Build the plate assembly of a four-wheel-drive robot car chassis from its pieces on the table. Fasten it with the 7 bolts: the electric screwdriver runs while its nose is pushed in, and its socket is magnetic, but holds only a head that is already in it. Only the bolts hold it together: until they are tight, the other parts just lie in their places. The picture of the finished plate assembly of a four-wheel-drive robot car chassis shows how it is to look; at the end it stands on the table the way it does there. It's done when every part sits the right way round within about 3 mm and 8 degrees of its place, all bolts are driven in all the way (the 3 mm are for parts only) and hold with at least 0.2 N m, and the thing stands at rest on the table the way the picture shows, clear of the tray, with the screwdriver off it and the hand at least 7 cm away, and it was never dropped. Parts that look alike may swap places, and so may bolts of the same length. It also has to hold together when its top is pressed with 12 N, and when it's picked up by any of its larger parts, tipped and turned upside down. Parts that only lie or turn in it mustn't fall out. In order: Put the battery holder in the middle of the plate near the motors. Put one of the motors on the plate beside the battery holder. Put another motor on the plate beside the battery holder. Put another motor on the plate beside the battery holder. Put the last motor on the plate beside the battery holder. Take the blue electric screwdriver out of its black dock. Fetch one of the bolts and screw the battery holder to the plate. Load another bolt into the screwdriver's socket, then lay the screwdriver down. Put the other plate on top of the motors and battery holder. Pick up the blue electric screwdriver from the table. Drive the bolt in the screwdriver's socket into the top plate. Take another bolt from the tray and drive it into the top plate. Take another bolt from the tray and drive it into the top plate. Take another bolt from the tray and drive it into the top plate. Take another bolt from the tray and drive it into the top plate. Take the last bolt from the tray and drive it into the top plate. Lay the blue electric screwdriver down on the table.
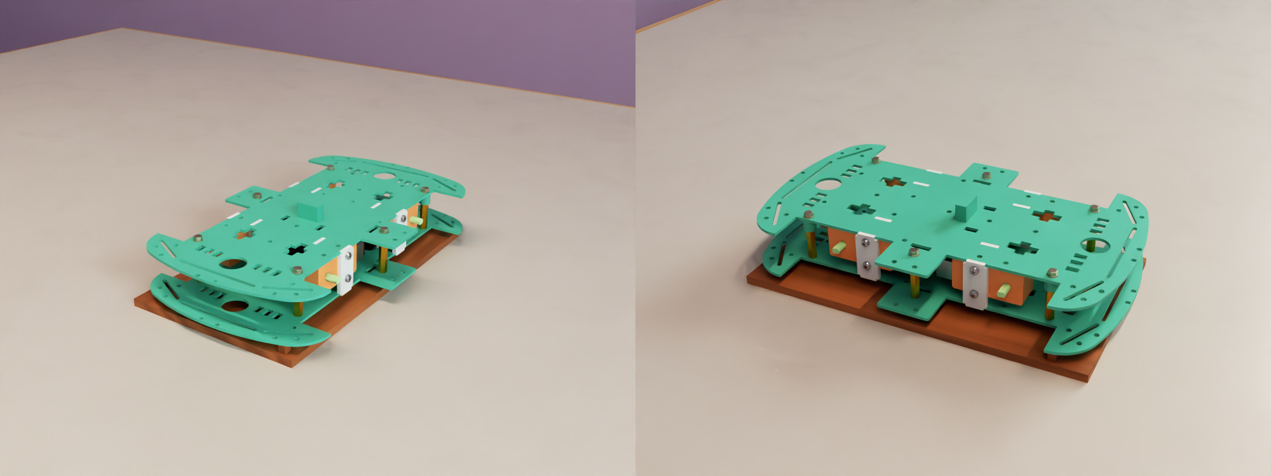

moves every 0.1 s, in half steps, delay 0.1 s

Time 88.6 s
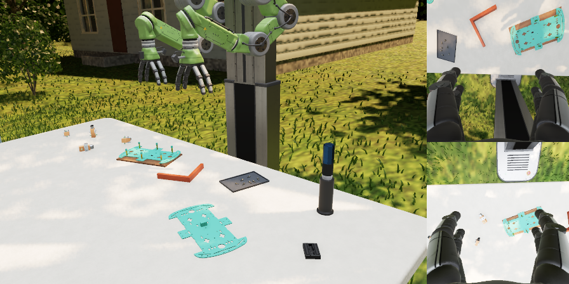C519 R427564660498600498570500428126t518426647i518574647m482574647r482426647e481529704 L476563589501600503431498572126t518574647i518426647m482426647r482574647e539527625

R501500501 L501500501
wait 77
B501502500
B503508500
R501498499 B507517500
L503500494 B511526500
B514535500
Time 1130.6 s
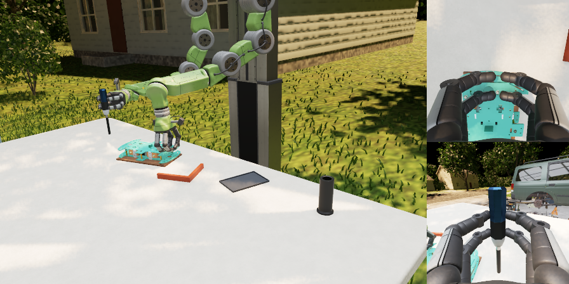C519 R376579628477501403403500523021t519482645i518519645m482519645r482482644e465562707 L449625587506600495457498410007t518511631i518489630m482489630r482511630e510544622

Ri499464480m499465481r499537479
Ri499464480m499465481r499536479
Ri499464480m499465481r499536479 L503498500
Ri499464480m499465481r499537479 L509494498
Ri499464480m499465481r499537479 L514492495
Ri499464480m499465481r499537479 L516494494
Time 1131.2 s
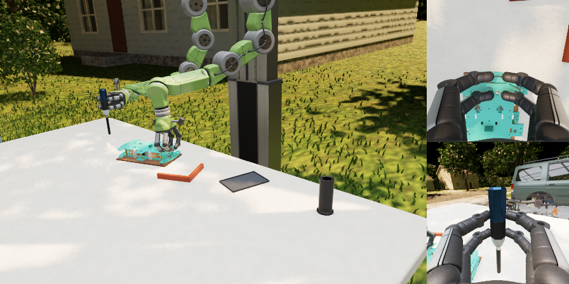C519 R376579628477501403403500523021t519482645i518519645m482519645r482482644e465562707 L449625587506600494457498410012t518514631i518486631m482486630r482514631e511544622

Rt499524489i499464480m499465481r499536479 L516496494t500499500i500501500r500499500
Ri499464480m499465481r499536479 L516500494t500496498i500504498m500504498r500496498
Ri499464480m499465481r499536479 L516502494i500505497m500505498r500495497
Rt500524488i499464480m499465481r499536479 L510506496t500496499i500505498m500505498r500495498
Ri499465480m499465481r499536479
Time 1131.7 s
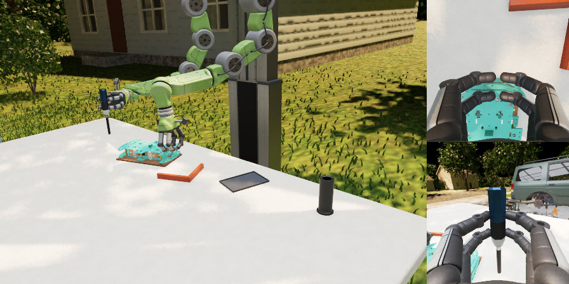C519 R376579628477501403403500523021t518482645i518519645m482519645r482482644e465562707 L453625585506600495457498410004t518510629i518490629m482490629r482510629e513545622

Ri499465480m499465481r499536479 L501502501i500503499m500502499r500497499
Ri499465480m499465481r499536479 Lt500498500m500503500
Ri499464480m499465481r499536479 L500500503i500502500r500498500
Ri499464480m499465481r499536479 L497498503t500498499i500502500r500498500
Ri499465480m499465481r499536479 L496498504t500498499i500503500m500502499r500497500
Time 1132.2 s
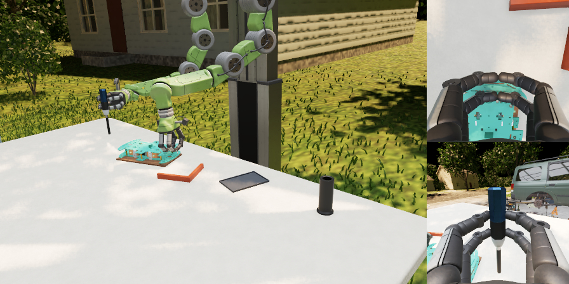C519 R376579628477501403403500523021t519482645i518519645m482519645r482482644e465562707 L453625585507600495457498410000t518507629i518493628m482493628r482507628e513545622

Ri499465480m499465481r499536479 L496498504t500498499m500503499
Ri499465480m499465481r499536479 L494498503t500497499r500497499
Ri499465480m499465481r499536479 L496498501i500503499
Ri499465480m499465481r499536479 L497498503m500503499r500497499
Ri499465480m499465481r499536479 L498498504
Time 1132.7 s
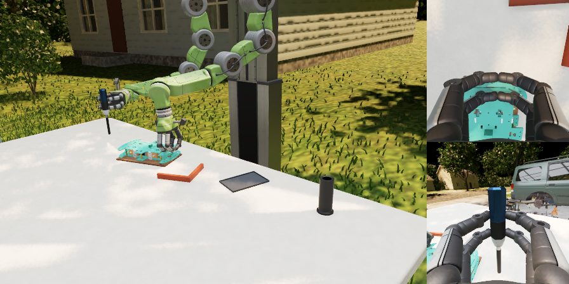C519 R376579628477501403403500523021t519482645i518519644m482519645r482482644e465562707 L451625586507600495457498410000t518506629i518494629m482493629r482506629e512545622

Ri499465480m499465481r499536479 L501494501
Ri499465480m499465481r499536479 L504486499
Ri499465480m499465481r499536479 L504474499t500499500i500501500m500501500r500499500
Ri499465480m499465481r499536479 L499468501t500504501i500497501m500497501r500504501
Ri499465480m499465481r499536479 L485474508t500508501i500492501m500492501r500508501
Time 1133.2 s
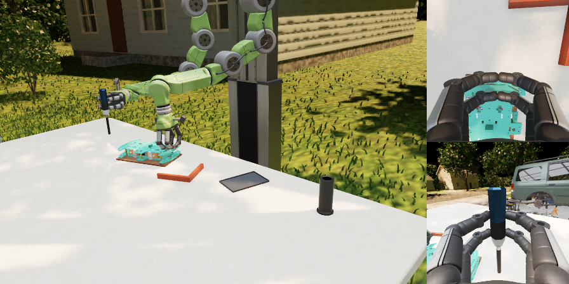C519 R376579628477501403403500523021t519482645i518519644m482519645r482482644e465562707 L451622586506600494457498410000t518507630i518493629m482493630r482507629e512544622

Ri499465480m499465481r499536479 L478486515i500493501
Ri499465480m499465481r499536479 L483494510i500495501
Ri499465480m499465481r499536479 L496498504
Ri499465480m499465481r499536479
Ri499465480m499465481r499536479
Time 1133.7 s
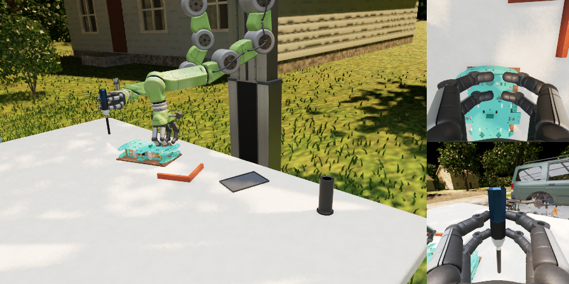C519 R376579628477501403403500523021t519482645i518519644m482519645r482482644e465562707 L447619588507600494457498410012t518514631i518486630m482486630r482514630e510542622

Ri499465480m499465481r499536479
Ri499465480m499465481r499536479
Ri499465480m499465481r499536479
Ri499465480m499465480r499536479
Ri499465480m499465480r499536479
Ri499465480m499465481r499536479
Ri499465480m499465481r499536479
Ri499465480m499465481r499536479
Ri499465480m499465481r499536479
Ri499465480m499465481r499536479
Ri499465480m499465481r499536479
Ri499465480m499465481r499536479
Ri499465480m499465481r499536479
Ri499465480m499465481r499536479
Ri499465480m499465481r499536479
Ri499465480m499465481r499536479
Ri499465480m499465481r499536479
Ri499465480m499465481r499536479
Ri499465480m499465481r499536479
Ri499465480m499465481r499536479
Ri499465480m499465481r499536479
Ri499465480m499465481r499536479
Ri499465481m499465481r499536479
Ri499465481m499465481r499536479
Ri499465480m499465481r499536479
R506496497500498500500i499465480m499465481r499536479 L503496500
R516496494500494500500i499465481m499465481r499536479 L503488500
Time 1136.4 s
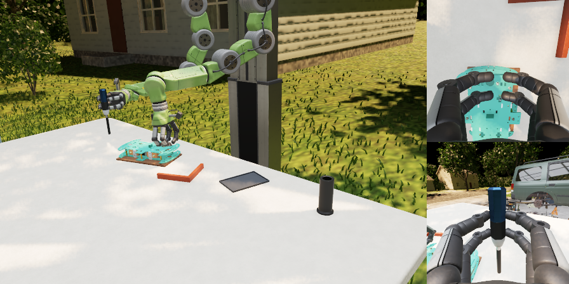C519 R376579628477501403403500523021t519482645i518519644m482519645r482482644e465562707 L447619588506600494457498410013t518515631i518486630m482485630r482514630e510542622

R532496485500488500500i499465481m499465481r499536479 L506480497501498501500
R555498471499478501500i499465481m499465481r499536479 L515470489501492501500
R574498460499470501500i499465480m499465481r499536479 L527464476500486503500
R586498452500464500500i499465480m499465481r499536479 L542464460501476504500
R589498446500462500500i499465481m499465481r499536479 L555470445501466504500
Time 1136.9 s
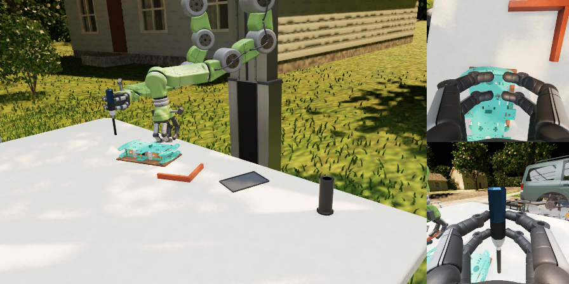C519 R387579623491500400400500509021t519482645i518519644m482519645r482482644e465562706 L449614585505600495461498408013t518515631i518486630m482485630r482514630e512541622

R589496446499462501500i499465481m499465481r499536479 L565472435500460506500
R589496446499462501500i499465481m499465481r499536479 L568472430500460506500
R589496446500462500500i499465481m499465481r499536479 L570474431501458507500
R589496446500462500500i499465481m499465481r499536479 L567474431501458507500
R589498446500462500500i499465481m499465481r499536479 L561476436500462506500
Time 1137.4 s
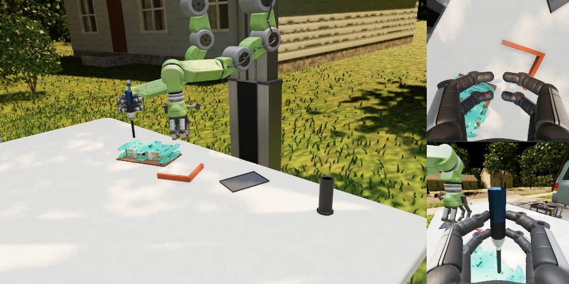C519 R410579609523500403403500477021t519482645i518519645m482519645r482482644e463562703 L465607570501600497494497400013t518515631i518486630m482485630r482514630e522539620

R589498446500462500500i499465481m499465481r499536479 L554478443500468503500
R589496446500462500500i499465481m499465481r499536479 L540484461500476503500e510502488
R585496447500464500500i499465481m499465481r499536479e478488461 L527490479499484501500
R577502451500468500500i499465481m499465481r499536479 L515496492500492500500
R564508461500472500500i499465481m499465481r499536479
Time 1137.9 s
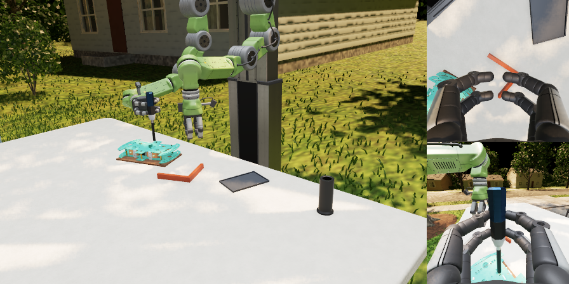C519 R433579596553500415415500447021t519482645i518519645m482519645r482482644e459561696 L477602558497600497520498402013t518515631i518486630m482485630r482514630e527539617

R545522472500480500500i499465481m499465481r499536479
R526524484500488500500i499465481m498465481r499536479
R512522495i499465481m498465481r499536479
R503514500i498465481m498465481r499536479
Ri498465481m498465481r499536479
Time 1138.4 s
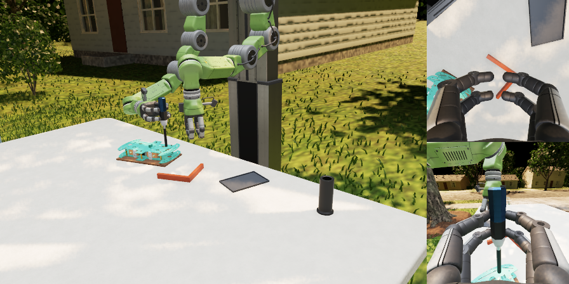C519 R444583589565500424424500435021t519482645i518519645m482519645r482482644e455558688 L478602557498600498521498402013t518515631i518486630m482485630r482514630e527538617

Ri498465481m498465481r499536479
R501498501i498465481m498465481r499536479
Ri498465481m498465481r499536479
Ri498465481m498465481r498536479
Ri498465481m498465481r498536479
Ri498465481m498465481r498536479
Ri498465481m498465481r498536479
Ri498465481m498465481r498536479
Ri498465481m498465481r498536479
Ri498465481m498465481r498536479
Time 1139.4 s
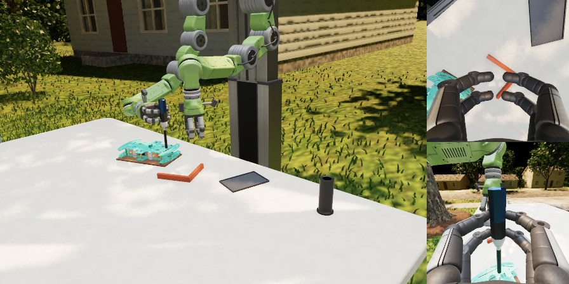C519 R444585589565500424424500435021t519482645i518519645m482519645r482482644e454558688 L478602557498600497521498402013t518515631i518486630m482485630r482514630e527538617

Ri498465481m498465481r498536479
Ri498465481m498465481r498536479
Ri498465481m498465481r498536479
Ri498465481m498465481r498536479
Ri498465481m498465481r498536479
Ri498465481m498465481r498536479
Ri498465481m498465481r498536479
Ri498465481m498465481r498536479
Ri498465481m498465481r498536479
Ri498465481m498465481r498536479
Ri498465481m498465481r498536479
R500500506i498465481m498465481r498536479
R495502510i498465481m498465481r498536479
R495504510i498465481m498465481r498536479
R498504507i498465481m498465481r498536479
R501506504i498465481m498465481r498536479
R501506501i498465481m498465481r498536479
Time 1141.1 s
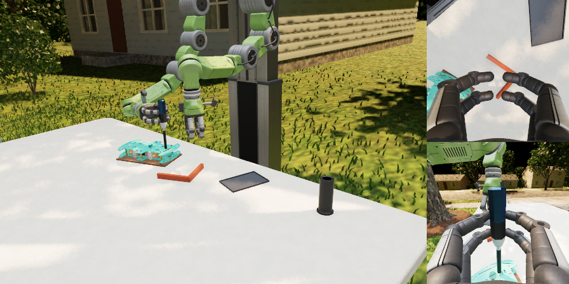C519 R443586590565500424424500435021t519482645i518519645m482519645r482482644e454558688 L478602557498600497521498402013t518515631i518486630m482485630r482514630e527538617

R501506501i498465481m498465481r498536479
R501506501i498465481m498465481r498536479
R501506501i498465481m498465481r498536479
R501506501i498465481m498465481r498536479
R503508503i498465481m498465481r498537479
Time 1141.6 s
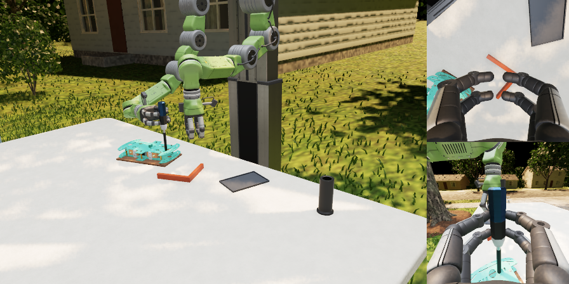C519 R443588590565500424424500435021t519482645i518519645m482519645r482482644e453558687 L478602557498600497521498402013t518515631i518486630m482485630r482514630e527538617

R503510503i498465481m498465481r498537479
Ri498465481m498465481r498537479
Ri498465481m498465481r498537479
R504502502i498465481m498465481r498536479
R503498503i498465481m498465481r498537479
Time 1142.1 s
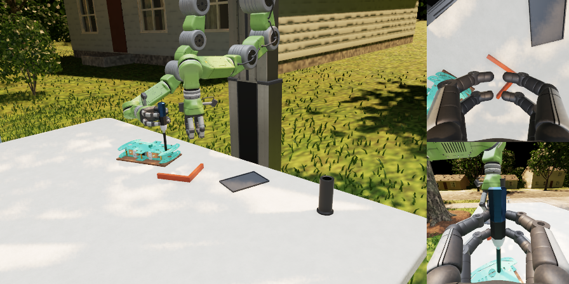C519 R443588590565500424424500435021t519482645i518519645m482519645r482482644e452558686 L478602557498600497521498402013t518515631i518486630m482485630r482514630e527538617

R504492504i498465481m498465481r498537479
R504488504i498465481m498465481r498537479
R503482503i498465481m498465481r498536479
R501478501i498465481m498465481r498536479
R506482500i498465481m498465481r498536479
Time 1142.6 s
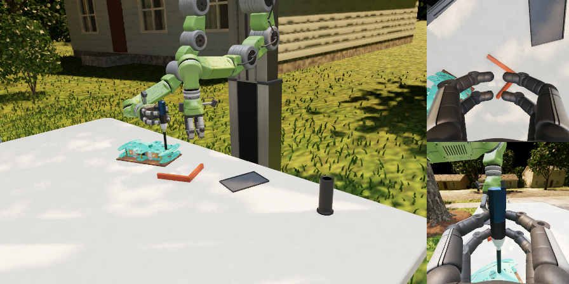C519 R443586590565500424424500435021t519482645i518519645m482519645r482482644e454558688 L478602557498600498521498402013t518515631i518486630m482485630r482514630e527538617

R507484493i498465481m498465481r498536479
R507490493i498465481m498465481r498536479
Ri498465481m498465481r498536479
Ri498465481m498465481r498536479
Ri498465481m498465481r498536479
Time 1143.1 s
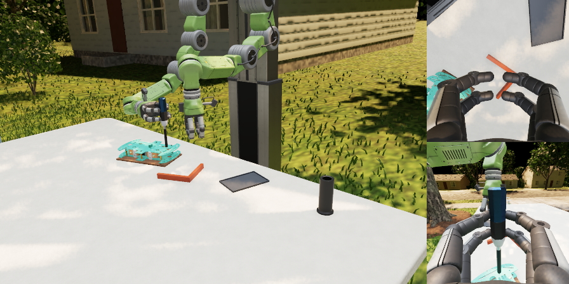C519 R444583589565500424424500435021t519482645i518519645m482519645r482482644e455558688 L478602557498600497521498402013t518515631i518486630m482485630r482514630e527538617

Ri498465481m498465481r498536479
Ri498465481m498465481r498536479
Ri498465481m498465481r498536479
Ri498465481m498465481r498536479
Ri498465481m498465481r498536479
Ri498465481m498465481r498536479
Ri498465481m498465481r498536479
Ri498465481m498465481r498536479
Ri498465481m498465481r498536479
Ri498465481m498465481r498536479
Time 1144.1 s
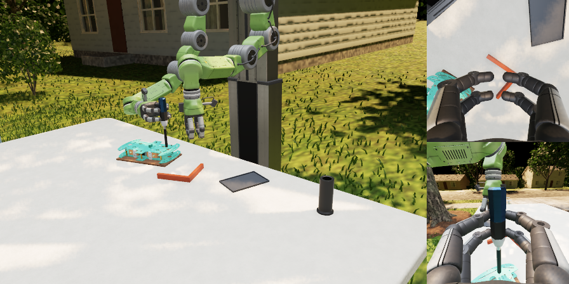C519 R444584589565500424424500435021t519482645i518519645m482519645r482482644e455558688 L478602557498600497521498402013t518515631i518486630m482485630r482514630e527538617

Ri498465481m498465481r498536479
Ri498465481m498465481r498536479
Ri498465481m498465481r498536479
Ri498465481m498465481r498536479
Ri498465481m498465481r498536479
Ri498465481m498465481r498536479
Ri498465481m498465481r498536479
Ri498465481m498465481r498536479
Ri498465481m498465481r498536479
Ri498465481m498465481r498536479
Ri498465481m498465481r498536479
Ri498465481m498465481r498536479
Ri498465481m498465481r498536479
Ri498465481m498465481r498536479
Ri498465481m498465481r498536479
Ri498465481m498465481r498536479
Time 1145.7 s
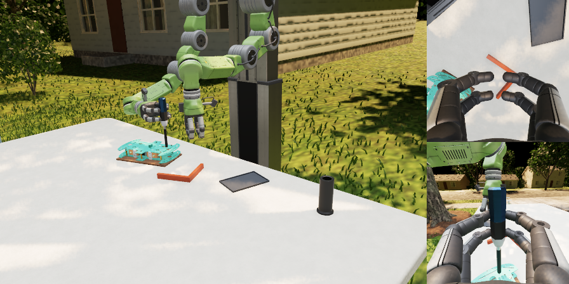C519 R444584589565500424424500435021t519482645i518519645m482519645r482482644e455558688 L478602557498600497521498402013t518515631i518486630m482485630r482514630e527538617

Ri498465481m498465481r498536479
Ri498465481m498465481r498536479
Ri498465481m498465481r498536479
Ri498465481m498465481r498536479
Ri498465481m498465481r498536479
Ri498465481m498465481r498536479
Ri498465481m498465481r498536479
Ri498465481m498465481r498536479
Ri498465481m498465481r498536479
Ri498465481m498465481r498536479
Ri498465481m498465481r498536479
Ri498465481m498465481r498536479
Ri498465481m498465481r498536479
Ri498465481m498465481r498536479
Ri498465481m498465481r498536479
Ri498465481m498465481r498536479
Ri498465481m498465481r498536479
Ri498465481m498465481r498536479
Ri498465481m498465481r498536479
Ri498465481m498465481r498536479
Ri498465481m498465481r498536479
Ri498465481m498465481r498536479
Ri498465481m498465481r498536479
Ri498465481m498465481r498536479
Ri498465481m498465481r498536479
Ri498465481m498465481r498536479
R498496507500502500500i498465481m498465481r498536479
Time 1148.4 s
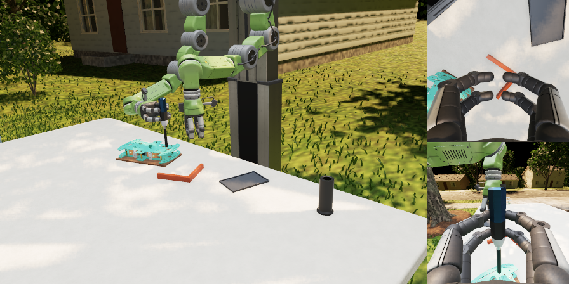C519 R444584589565500424424500435021t519482645i518519645m482519645r482482644e455558688 L478602557498600497521498402013t518515631i518486630m482485630r482514630e527538617

R488494516500508500500i498465481m498465481r498536479
R474492531500516500500i498465481m498465481r498536479
R454488550499526499500i498465481m498465481r498536479
R440484565499534499500i498465481m498465481r498536479
R431484573499538501500t501524488i498465481m498465480r498536479
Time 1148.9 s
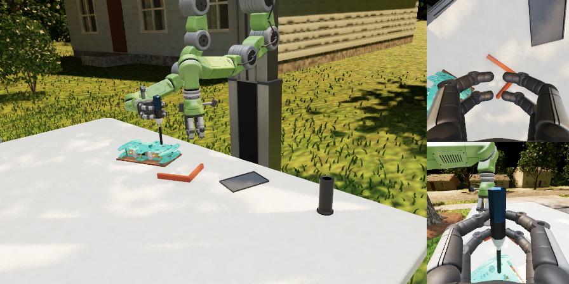C519 R437582596554500416416500446021t519482645i518519645m482519645r482482644e459560695 L478602557498600498521498402013t518515631i518486630m482485630r482514630e527538617

R428486579499540501500i498465481m498465480r498536479
R425484579499540499500i498465481m498465481r498536479
R428486576499540499500t500524488i498465481m498465481r498537479
R433492572499538499500i498465481m498465481r498537479
R445502561500532500500i498465481m498465481r498536479
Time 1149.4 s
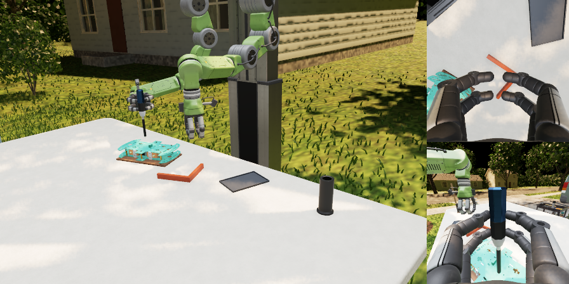C519 R417579615522501403403500478021t519482645i518519645m482519645r482482644e471562707 L478602557498600498521498402013t518515631i518486630m482485630r482514630e527538617

R461512541499522501500i498465481m498465481r498536479
R478522523499514501500i498465481m498465481r498536479
R490524509i498465481m498465481r498536479
R497516503i498465481m498465481r498536479
Ri498465481m498465481r498536479
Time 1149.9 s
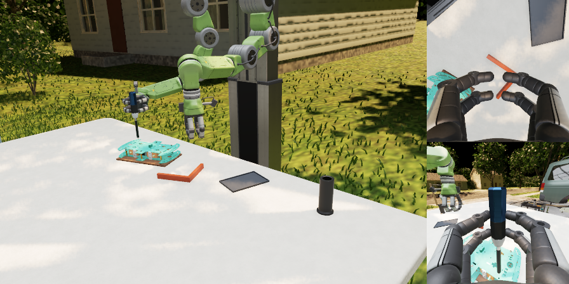C519 R409583623508500400400500492021t519482645i518519645m482519645r482482644e474563709 L478602557498600497521498402013t518515631i518486630m482485630r482514630e526538617

R504500502i498465481m498465481r498536479
Ri498465481m498465481r498536479
Ri498465481m498465481r498536479
Ri498465481m498465481r498536479
Ri498465481m498465481r498536479
Ri498465481m498465481r498536479
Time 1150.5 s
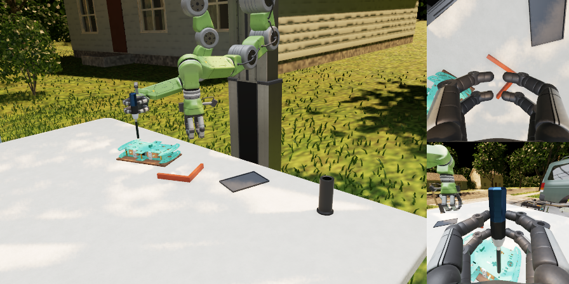C519 R409584623508500400400500492021t519482645i518519645m482519645r482482644e474563709 L478602557498600497521498402013t518515631i518486630m482485630r482514630e527538617

Ri498465481m498465481r498536479
R501498501i498465481m498465481r498536479
Ri498465481m498465481r498536479
Ri498465481m498465481r499536479
Ri499465481m499465480r499536479
Ri499465481m499465480r499536479
Ri499465481m499465481r499536479
Ri499465481m499465481r499537479
Ri499465481m499465481r499536479
Ri499465481m499465480r499536479
Ri499465481m499465480r499536479
Ri499465481m499465481r499537479
Ri499465481m499465481r499537479
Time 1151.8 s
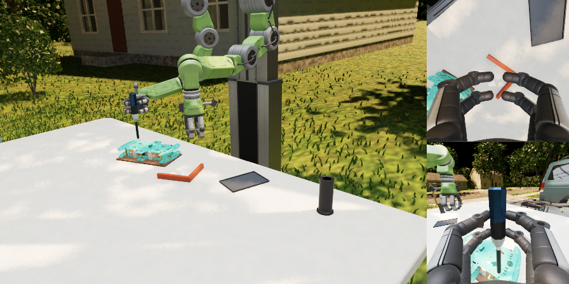C519 R409584623508500400400500492021t519482645i518519645m482519645r482482644e474563709 L478602557498600497521498402013t518515631i518486630m482485630r482514630e527538617

Ri499465481m499465480r499536479
Ri499465481m499465480r499536479
Ri499465481m499465481r499536479
Ri499465481m499465481r499537479
Ri499465481m499465481r499537479
Ri499465481m499465480r499536479
Ri499465481m499465480r499536479
Rt499524488i499465481m499465480r499536479
Ri499465481m499465481r499537479
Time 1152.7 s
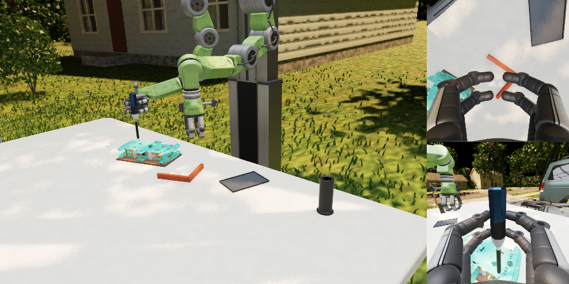C519 R409584623508500400400500492021t519482645i518519645m482519645r482482644e474563709 L478602557498600497521498402013t518515631i518486630m482485630r482514630e527538617

Ri499465481m499465481r499536479
Rt500524488i499465481m499465480r499536479
Ri499465481m499465480r499536479
Ri499465481m499465480r499536479
Ri499465481m499465480r499536479
Ri499465481m499465480r499536479
Ri499465481m499465480r499536479
Ri499465481m499465480r499536479
Ri499465481m499465480r499536479
Ri499465481m499465480r499536479
Ri499465481m499465480r499536479
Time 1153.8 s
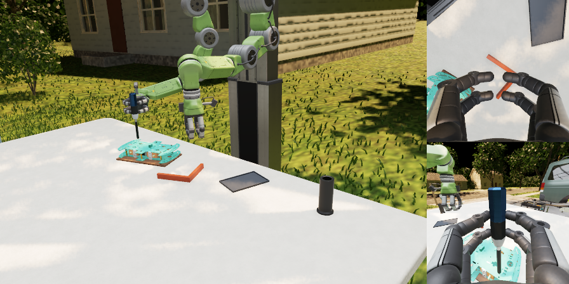C519 R409584623508500400400500492021t519482645i518519645m482519645r482482644e474563709 L478602557498600497521498402013t518515631i518486630m482485630r482514630e527538617

Ri499465481m499465480r499536479
Ri499465481m499465480r499536479
Ri499465481m499465480r499536479
Ri499465481m499465480r499536479
Ri499465481m499465480r499536479
Ri499465481m499465480r499536479
Ri499465481m499465480r499536479
Ri499465481m499465480r499536479
Ri499465481m499465480r499536479
R501500504i499465481m499465480r499536479
R502506509i499465481m499465480r499536479
R502506509i499465481m499465480r499536479
R501504504i499465481m499465480r499536479
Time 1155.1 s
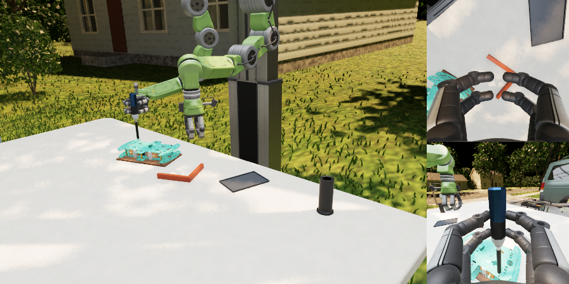C519 R409585624508500400400500492021t519482645i518519645m482519645r482482644e474563709 L478602557498600497521498402013t518515631i518486630m482485630r482514630e527538617

R501502501i499465481m499465481r499536479
Ri499465481m499465480r499536479
R503500500i499465481m499465480r499536479
R500502500i499465481m499465480r499536479
R500504500i499465481m499465480r499536479
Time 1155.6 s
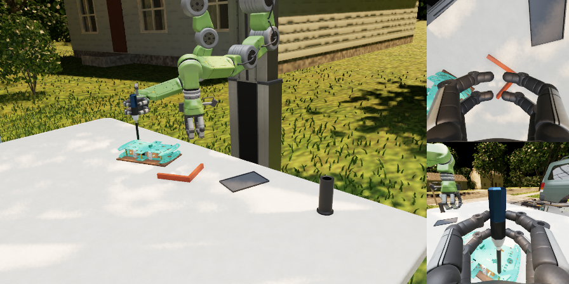C519 R409585624508500400400500492021t519482645i518519645m482519645r482482644e474563709 L478602557498600497521498402013t518515631i518486630m482485630r482514630e527538617

R501506501i499465481m499465481r499536479
Ri499465481m499465481r499537479
Ri499465481m499465481r499537479
R503504500i499465481m499465481r499537479
Ri499465481m499465481r499537479
Ri499465481m499465481r499537479
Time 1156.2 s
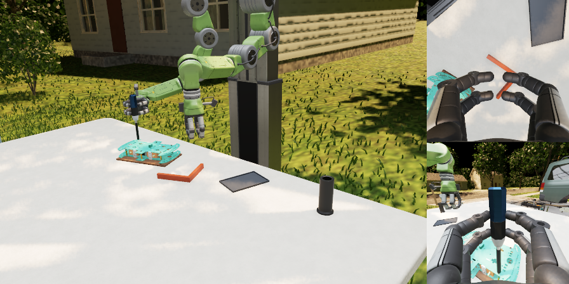C519 R409586624508500400400500492021t519482645i518519645m482518645r482482644e473563709 L478602557498600497521498402013t518515631i518486630m482485630r482514630e526538616

Ri499465481m499465481r499537479
Ri499465481m499465481r499537479
Ri499465481m499465481r499536479
Ri499465481m499465481r499536479
Ri499465481m499465481r499537479
Ri499465481m499465481r499537479
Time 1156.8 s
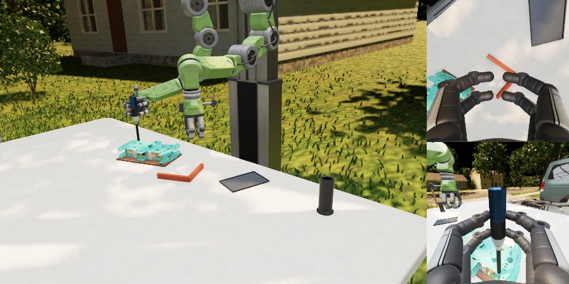C519 R409587624508500400400500492021t519482645i518519645m482519645r482482644e474563709 L478602557498600497521498402013t518515631i518486630m482485630r482514630e526538617

Ri499465481m499465481r499536479
Ri499465481m499465481r499536479
Ri499465481m499465481r499536479
Ri499465481m499465481r499537479
R501494501i499465481m499465481r499537479
R501490501i499465481m499465481r499537479
R501488501i499465481m499465481r499537479
R501492499i499465481m499465481r499537479
R503496497i499465481m499465481r499536479
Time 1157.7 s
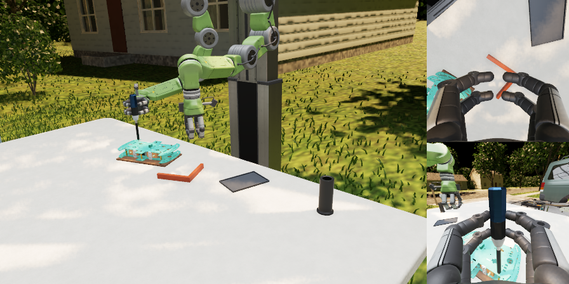C519 R409585624508500400400500492021t519482645i518519645m482519645r482482644e474563709 L478602557498600497521498402013t518515631i518486630m482485630r482514630e527538617

R502498496i499465481m499465481r499536479
R501498499i499465481m499465481r499536479
Ri499465481m499465481r499536479
Ri499465481m499465481r499536479
Ri499465481m499465481r499536479
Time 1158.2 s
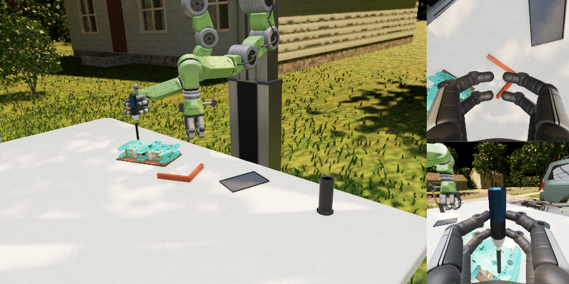C519 R409585623508500400400500492021t519482645i518519645m482519645r482482644e474563709 L478602557498600497521498402013t518515631i518486630m482485630r482514630e526538617

Ri499465481m499465481r499536479
Ri499465481m499465481r499536479
R501500501i499465481m499465481r499536479
Ri499465481m499465481r499536479
R501500501i499465481m499465481r499536479
R501502501i499465481m499465481r499536479
Ri499465481m499465481r499536479
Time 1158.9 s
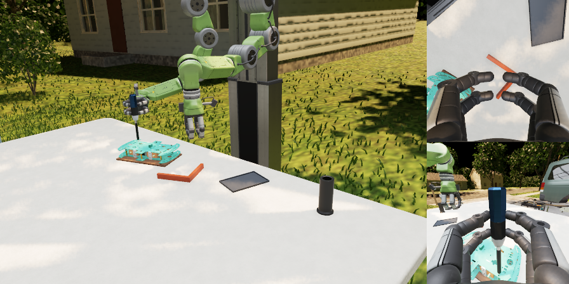C519 R409585623508500400400500492021t519482645i518519645m482519645r482482644e474563709 L478602557498600497521498402013t518515631i518486630m482485630r482514630e527538617

R503504500i499465481m499465481r499537479
R503506500i499465481m499465481r499537479
Ri499465481m499465481r499537479
Ri499465481m499465481r499536479
Ri499465481m499465481r499537479
Ri499465481m499465481r499537479
Ri499465481m499465481r499537479
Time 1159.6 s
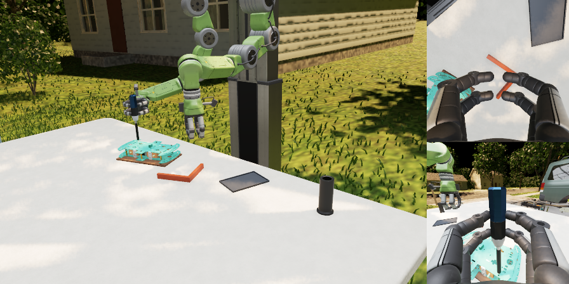C519 R409586623508500400400500492021t519482645i518519645m482519645r482482644e473563709 L478602557498600497521498402013t518515631i518486630m482485630r482514630e526538616

Ri499465481m499465481r499537479
Ri499465481m499465481r499537479
Ri499465481m499465481r499537479
Ri499465481m499465481r499537479
Ri499465481m499465481r499537479
Ri499465481m499465481r499537479
Ri499465481m499465481r499537479
Ri499465481m499465481r499537479
Ri499465481m499465481r499537479
Ri499465481m499465481r499537479
Ri499465481m499465481r499537479
Ri499465481m499465481r499537479
Ri499465481m499465481r499537479
Ri499465481m499465481r499537479
Ri499465481m499465481r499537479
Ri499465481m499465481r499537479
Ri499465481m499465481r499537479
Ri499465481m499465481r499537479
Ri499465481m499465481r499537479
Ri499465481m499465481r499537479
Ri499465481m499465481r499537479
Ri499465481m499465481r499537479
Ri499465481m499465481r499537479
Ri499465481m499465481r499537479
Ri499465481m499465481r499537479
Ri499465481m499465481r499537479
Ri499465481m499465481r499537479
Ri499465481m499465481r499537479
Ri499465481m499465481r499537479
Ri499465481m499465481r499537479
Ri499465481m499465481r499537479
Ri499465481m499465481r499537479
Ri499465481m499465481r499537479
Ri499465481m499465481r499537479
Ri499465481m499465481r499537479
Ri499465481m499465481r499537479
Ri499465481m499465481r499537479
Ri499465481m499465481r499537479
Ri499465481m499465481r499537479
Ri499465481m499465481r499537479
Ri499465481m499465481r499537479
Ri499465481m499465481r499537479
Ri499465481m499465481r499537479
Ri499465481m499465481r499537479
R503502503i499465481m499465481r499537479
R503498503i499465481m499465481r499537479
R503494500i499465481m499465481r499537479
R501490499i499465481m499465481r499537479
R501488499i499465481m499465481r499536479
R501488499i499465481m499465481r499537479
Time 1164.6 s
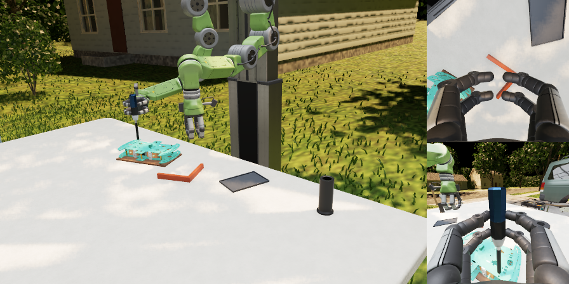C519 R409585623508500400400500492021t519482645i518519645m482519645r482482644e474563709 L478602557498600497521498402013t518515631i518486630m482485630r482514630e526538616

Ri499465481m499465481r499537479
Ri499465481m499465481r499537479
Ri499465481m499465481r499537479
Ri499465481m499465481r499537479
Ri499465481m499465481r499537479
Ri499465481m499465481r499537479
Ri499465481m499465481r499537479
Ri499465481m499465481r499537479
Ri499465481m499465481r499537479
Ri499465481m499465481r499537479
Ri499465481m499465481r499537479
Ri499465481m499465481r499537479
Ri499465481m499465481r499537479
Ri499465481m499465481r499537479
Ri499465481m499465481r499537479
Ri499465481m499465481r499537479
Ri499465481m499465481r499537479
